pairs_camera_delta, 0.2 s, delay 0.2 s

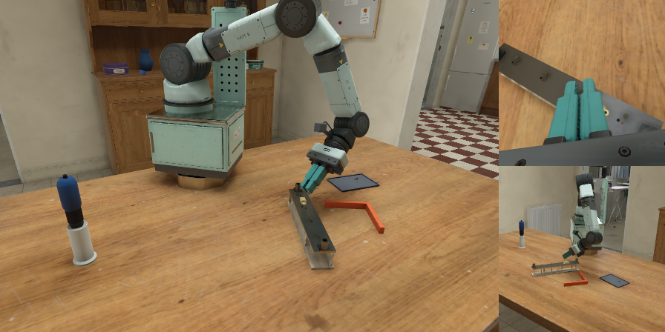R 155 54 814, -59 77 -24, -67 -30 68, 6. Camera 472, 2 -92 -40

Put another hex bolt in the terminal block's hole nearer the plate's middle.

position x=-9 y=+18 z=-2 rotation rx=-1.5 ry=-1.1 rz=+2.2 grip=-6
